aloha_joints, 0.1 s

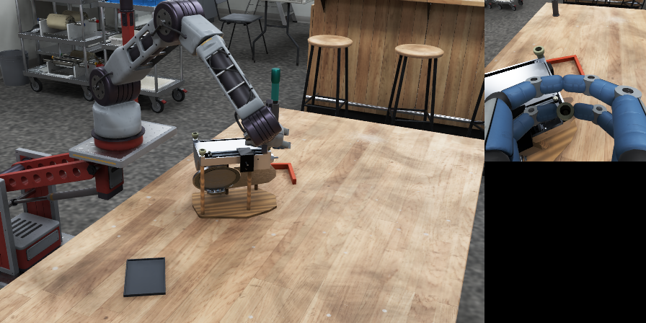R joints 23 49 81 45 96 -52, 846 -40 220, -23 85 -48, 97 26 0, 0, tips 18 -8 131, 18 4 131, -18 16 130, -18 -16 130. Torso joints 380. Base. Camera 1390 -1491 825, -36 84 -40, 91 41 2
[0.394, 0.850, 1.414, 0.778, 1.676, -0.908, 0.00, 0.018, -0.008, 0.131, 0.018, 0.004, 0.131, -0.018, 0.016, 0.130, -0.018, -0.016, 0.130, 0.380, 0.000, 0.000, 0.000]

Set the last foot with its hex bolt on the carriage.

[0.394, 0.855, 1.415, 0.777, 1.671, -0.913, 0.00, 0.018, -0.005, 0.129, 0.018, 0.000, 0.128, -0.018, 0.012, 0.129, -0.018, -0.012, 0.129, 0.380, 0.000, 0.000, 0.000]
